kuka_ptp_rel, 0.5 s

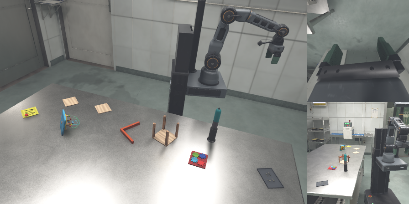R joints 10 0 106 0 74 -9, 426 -62 349, 0 0 -100, 1 100 0, 94. Torso joints 480. Base. Camera -279 -1520 872, -4 84 -54, 100 8 5

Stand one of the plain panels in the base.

PTP_REL {A1 0.91, A2 0.36, A3 -0.29, A4 0.02, A5 0.05, A6 -0.43}
SET_base({forward -142.6, left 3.9, turn_left -3.32})
